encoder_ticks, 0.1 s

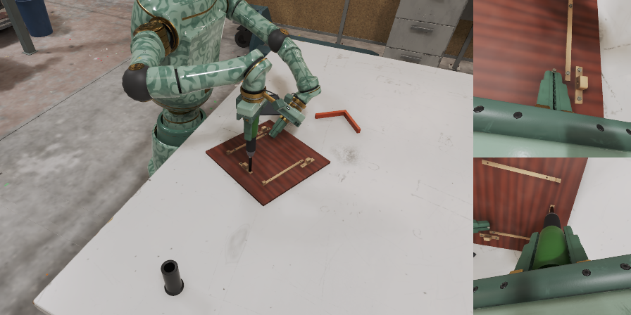R joints 113 63 -93 101 134 -116 78, 514 -351 177, 0 0 -100, -1 -100 0, 36. L joints 83 -4 -84 47 138 -81 122, 515 -144 23, -36 -61 -70, -86 51 0, 2. Torso joints 216. Base. Camera 815 -1074 792, -32 66 -68, 90 44 0
3337,2764,990,3197,3575,728,2931,36,2989,1999,1089,2583,3621,1129,3434,2,216,0,0,2048

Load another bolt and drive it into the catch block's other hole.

3331,2763,990,3195,3570,732,2927,1,2986,1993,1088,2570,3620,1126,3428,0,215,0,0,2048
